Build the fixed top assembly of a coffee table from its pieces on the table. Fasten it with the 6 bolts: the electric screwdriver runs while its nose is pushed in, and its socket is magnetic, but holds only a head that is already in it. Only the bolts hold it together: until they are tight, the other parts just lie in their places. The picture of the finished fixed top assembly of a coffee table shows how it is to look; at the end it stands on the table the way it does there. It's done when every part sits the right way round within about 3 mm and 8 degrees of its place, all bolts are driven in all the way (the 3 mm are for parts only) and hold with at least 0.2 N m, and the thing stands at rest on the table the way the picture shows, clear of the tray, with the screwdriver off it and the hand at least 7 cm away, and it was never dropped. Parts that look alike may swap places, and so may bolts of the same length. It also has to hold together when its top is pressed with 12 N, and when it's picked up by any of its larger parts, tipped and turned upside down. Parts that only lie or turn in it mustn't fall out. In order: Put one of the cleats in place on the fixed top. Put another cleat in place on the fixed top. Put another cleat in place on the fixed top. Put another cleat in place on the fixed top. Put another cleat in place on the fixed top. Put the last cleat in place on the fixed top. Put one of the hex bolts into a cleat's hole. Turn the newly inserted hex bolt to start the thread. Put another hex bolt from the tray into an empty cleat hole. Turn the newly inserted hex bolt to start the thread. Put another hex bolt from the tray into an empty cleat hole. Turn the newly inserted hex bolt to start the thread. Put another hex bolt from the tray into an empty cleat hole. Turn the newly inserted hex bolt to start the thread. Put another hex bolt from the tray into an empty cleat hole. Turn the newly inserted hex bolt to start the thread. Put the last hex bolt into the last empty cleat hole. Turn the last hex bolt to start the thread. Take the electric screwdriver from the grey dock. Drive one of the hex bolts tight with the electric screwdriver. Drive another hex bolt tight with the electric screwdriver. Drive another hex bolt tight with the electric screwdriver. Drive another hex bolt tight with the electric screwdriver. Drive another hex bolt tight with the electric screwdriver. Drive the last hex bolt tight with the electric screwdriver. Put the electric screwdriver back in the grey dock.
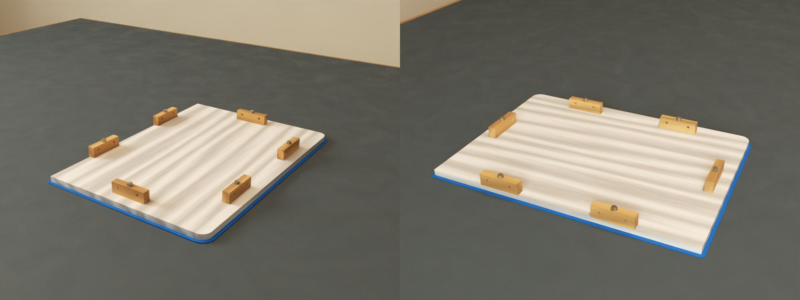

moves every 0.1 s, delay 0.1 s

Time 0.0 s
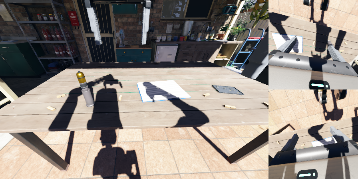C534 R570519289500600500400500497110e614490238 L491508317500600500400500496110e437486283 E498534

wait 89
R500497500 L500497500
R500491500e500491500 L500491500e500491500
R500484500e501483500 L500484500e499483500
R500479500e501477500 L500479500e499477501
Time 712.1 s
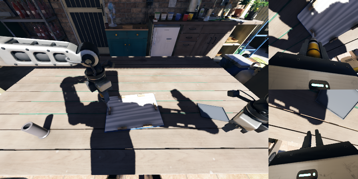C547 R600601285500600500587499549014e629531221 L464588316500600499572500431032e398519290 E501547

L499505500
hold
hold
hold
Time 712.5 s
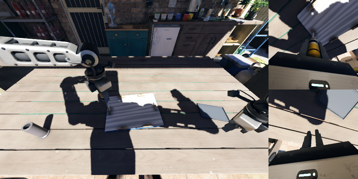C547 R600601285500600500587499549014e629531221 L464588316500600499572500431032e398519290 E501547

L499505500
hold
hold
L500505501
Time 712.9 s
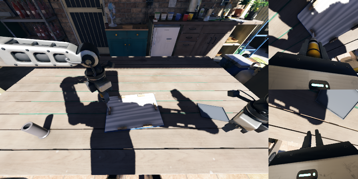C547 R600601285500600500587499549014e629531221 L464588316500600500572500431032e398519290 E501547

hold
hold
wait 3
L499504500
hold
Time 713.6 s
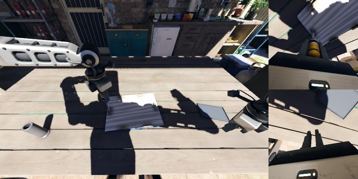C547 R600601285500600500587499549014e629531221 L464588316499600499572500431032e399519290 E501547

hold
hold
hold
hold
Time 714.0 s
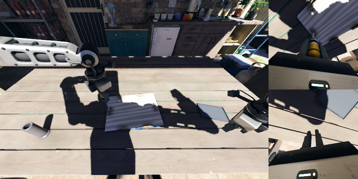C547 R600601285500600500587499549014e629531221 L464588316499600500572500431032e398519290 E501547

hold
Le498593497
hold
L497504501
hold
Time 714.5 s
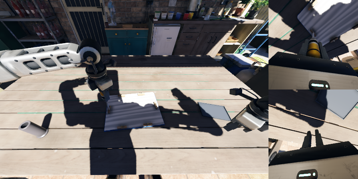C547 R600598285500600501587499549014e629531220 L464585316499600500572500430032e398538290 E501547

hold
hold
hold
hold
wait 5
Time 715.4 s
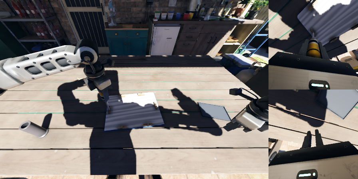C547 R600599285500600500587499549014e629531220 L464585316500600500572500431032e398539289 E501547

hold
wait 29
L500502500
L500498500
L499492500
